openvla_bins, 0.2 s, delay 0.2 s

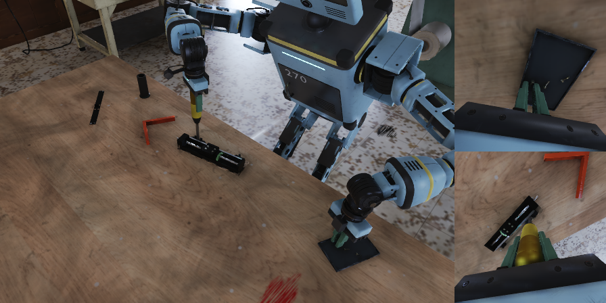R -107 -162 1183, -1 73 68, -44 -61 66, 35. L 321 260 987, -12 76 63, 43 62 -66, 10. Base. Camera 879, 1 -73 -68

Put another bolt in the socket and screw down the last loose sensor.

128 128 128 128 128 128 58 128 128 128 128 128 128 0 128 128 128
